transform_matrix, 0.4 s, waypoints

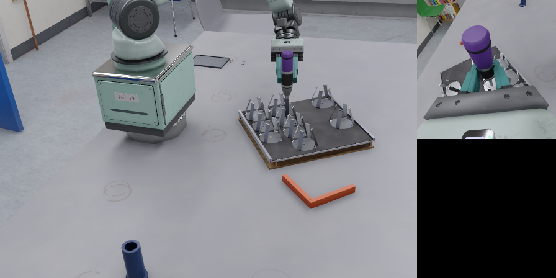R 401 91 173, 21 -84 -50, -97 -24 0, 33. Camera 714 -1230 812, -34 78 -52, 93 36 -7
matrix: 0.119 -0.971 0.205 0.401 -0.484 -0.237 -0.842 0.091 0.867 0.000 -0.499 0.173; gripper: 0.033

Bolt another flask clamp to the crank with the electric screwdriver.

matrix: 0.119 -0.971 0.206 0.400 -0.483 -0.238 -0.843 0.091 0.868 0.001 -0.497 0.160; gripper: 0.000
